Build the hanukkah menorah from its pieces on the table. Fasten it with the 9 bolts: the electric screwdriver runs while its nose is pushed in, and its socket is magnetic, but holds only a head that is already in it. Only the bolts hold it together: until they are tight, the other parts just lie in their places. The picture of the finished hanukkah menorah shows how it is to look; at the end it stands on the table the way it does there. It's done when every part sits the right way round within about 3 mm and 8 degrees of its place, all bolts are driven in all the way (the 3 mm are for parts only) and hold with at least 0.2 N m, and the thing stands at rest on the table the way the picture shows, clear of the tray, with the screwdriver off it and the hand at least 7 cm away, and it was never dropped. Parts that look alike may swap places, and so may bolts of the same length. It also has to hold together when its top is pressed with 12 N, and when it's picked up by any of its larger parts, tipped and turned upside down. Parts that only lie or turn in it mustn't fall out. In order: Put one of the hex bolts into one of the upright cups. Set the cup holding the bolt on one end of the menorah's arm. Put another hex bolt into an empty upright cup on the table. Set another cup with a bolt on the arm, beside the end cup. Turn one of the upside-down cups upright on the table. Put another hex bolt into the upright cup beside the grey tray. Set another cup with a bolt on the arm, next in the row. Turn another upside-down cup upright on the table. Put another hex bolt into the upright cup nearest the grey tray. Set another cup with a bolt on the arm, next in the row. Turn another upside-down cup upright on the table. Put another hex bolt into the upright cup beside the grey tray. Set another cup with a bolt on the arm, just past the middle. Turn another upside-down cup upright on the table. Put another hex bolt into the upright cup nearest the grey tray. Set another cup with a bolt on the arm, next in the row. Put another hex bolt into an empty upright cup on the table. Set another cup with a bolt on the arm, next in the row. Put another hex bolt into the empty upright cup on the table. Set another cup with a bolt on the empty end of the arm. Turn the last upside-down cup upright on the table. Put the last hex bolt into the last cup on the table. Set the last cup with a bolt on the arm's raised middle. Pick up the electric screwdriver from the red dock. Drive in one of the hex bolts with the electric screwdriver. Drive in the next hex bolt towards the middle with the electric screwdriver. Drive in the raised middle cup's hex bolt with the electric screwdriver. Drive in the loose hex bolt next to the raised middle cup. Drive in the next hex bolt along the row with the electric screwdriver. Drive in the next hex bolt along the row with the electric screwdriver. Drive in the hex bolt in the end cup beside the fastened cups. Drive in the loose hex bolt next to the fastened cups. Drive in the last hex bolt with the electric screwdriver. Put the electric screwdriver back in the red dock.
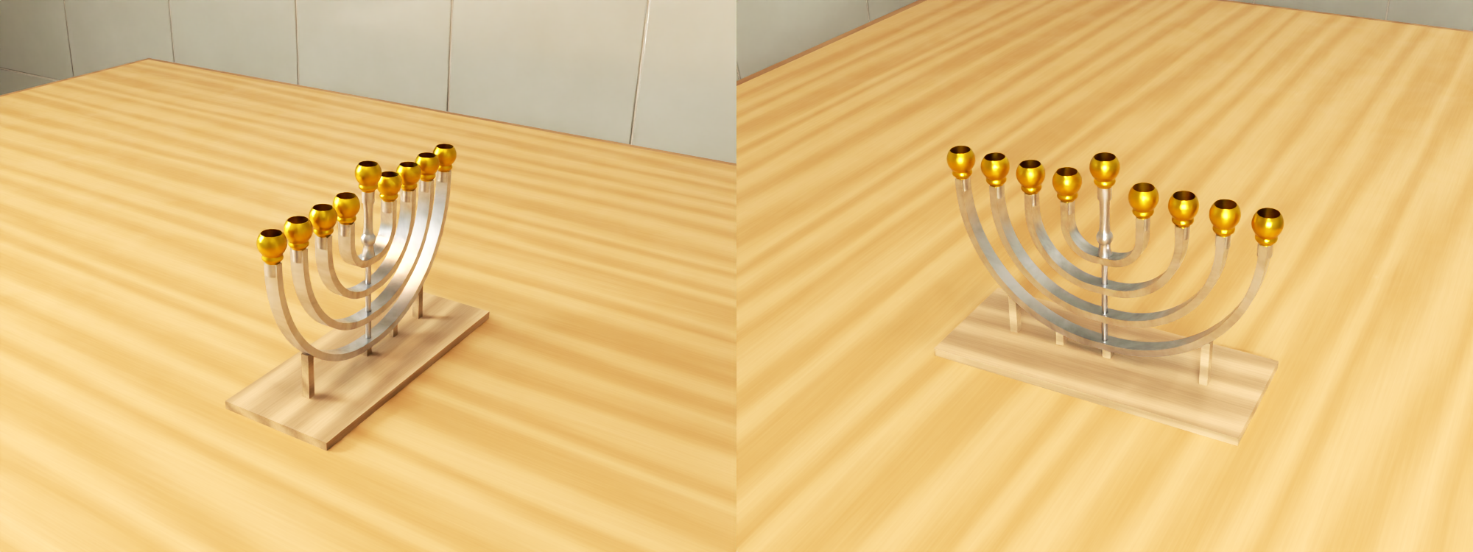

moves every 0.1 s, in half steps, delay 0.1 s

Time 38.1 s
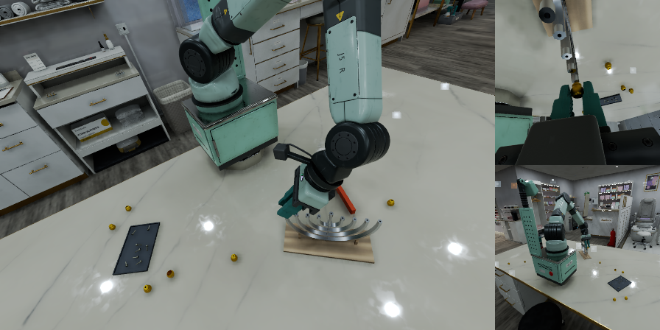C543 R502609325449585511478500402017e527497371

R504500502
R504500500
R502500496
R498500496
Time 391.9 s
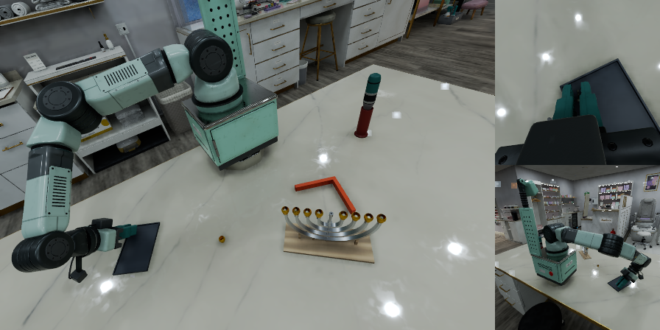C543 R389637340516574565597499476011e382552372

hold
R498502500500500500495
hold
hold
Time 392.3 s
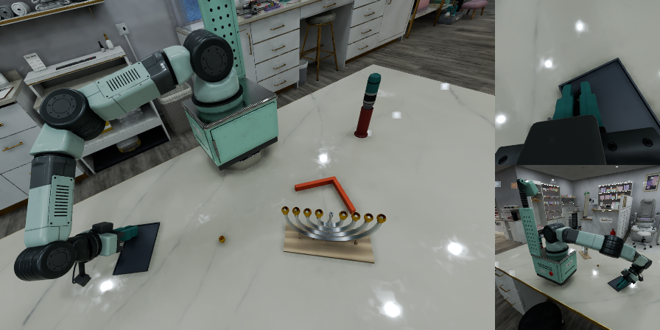C543 R389638340517571568597500476011e384555369

hold
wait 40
R504494498
R506482498496504500500
R512472499490516503500
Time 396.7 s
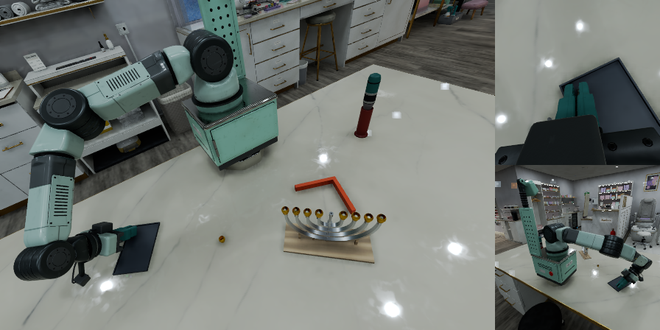C543 R389638340517571568597500476006e384554369

R520468497481532507500
R528476496475542510500
R535488495473548512500e468470574
R537494493475550514500
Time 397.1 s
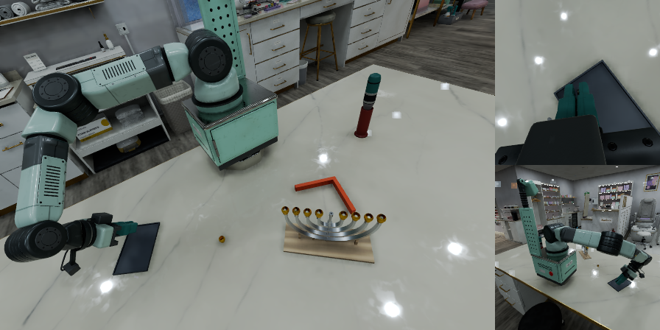C543 R393632339525580555591500458006e379547378

R535496493477552516500
R535496491479550518500e486472559
R537498491481550519500
R537498491484550521500
